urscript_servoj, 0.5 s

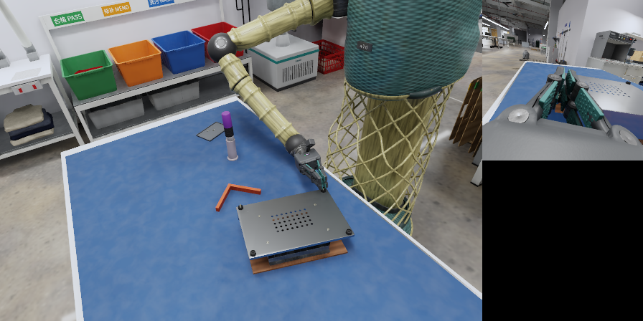R joints 79 23 46 112 106 -54 -29, 575 170 128, 40 92 6, 91 -39 -13, 6. Torso joints 757. Base. Camera 1186 671 831, -42 -67 -61, -81 59 -9
servoj([1.3823, 0.4030, 0.8004, 1.9477, 1.8452, -0.9492, -0.5063])
rq_move(242)
set_torso([0.757])
set_base([0.000, 0.000, 0.0000])

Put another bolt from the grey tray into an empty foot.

servoj([1.3207, 0.3997, 0.8124, 1.8907, 1.7061, -1.0500, -0.4425])
rq_move(255)
set_base([0.000, 0.000, -0.0002])
